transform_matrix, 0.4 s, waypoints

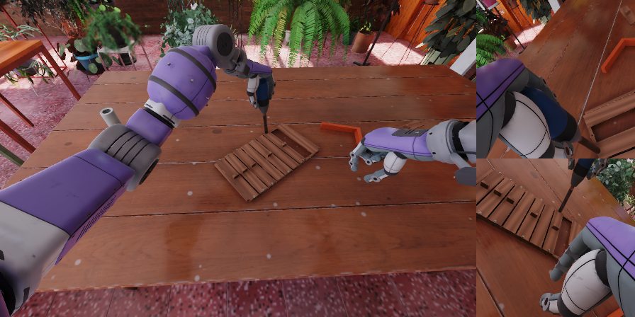R 483 -197 133, 0 0 -100, 71 71 0, 9, tips 15 30 124, 15 64 125, 7 44 74, -10 40 66. L 687 59 149, 6 -18 -98, -81 56 -15, 38, tips 15 -22 124, 21 -74 125, 4 -76 125, -12 -78 122. Base. Head 13 50. Camera 182 17 471, 63 14 -77, 22 -97 0
right matrix: -0.706 0.708 0.005 0.483 0.708 0.706 0.001 -0.197 -0.003 0.004 -1.000 0.133; gripper: 0.009; thumb: 0.015 0.030 0.124; index: 0.015 0.064 0.125; middle: 0.007 0.044 0.074; ring: -0.010 0.040 0.066
left matrix: -0.578 -0.814 0.058 0.687 -0.808 0.561 -0.182 0.059 0.115 -0.152 -0.982 0.149; gripper: 0.038; thumb: 0.015 -0.022 0.124; index: 0.021 -0.074 0.125; middle: 0.004 -0.076 0.125; ring: -0.012 -0.078 0.122
base: 0.000 0.000 0.000
head: 0.225 0.874

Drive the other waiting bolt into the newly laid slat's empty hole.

right matrix: -0.706 0.708 0.005 0.483 0.708 0.706 0.001 -0.197 -0.003 0.005 -1.000 0.133; index: 0.015 0.063 0.125; ring: -0.010 0.041 0.066
left matrix: -0.578 -0.814 0.058 0.688 -0.808 0.561 -0.182 0.058 0.116 -0.152 -0.982 0.147; gripper: 0.047; thumb: 0.015 -0.014 0.125; index: 0.021 -0.078 0.126; middle: 0.004 -0.077 0.125; ring: -0.012 -0.077 0.122
head: 0.223 0.874
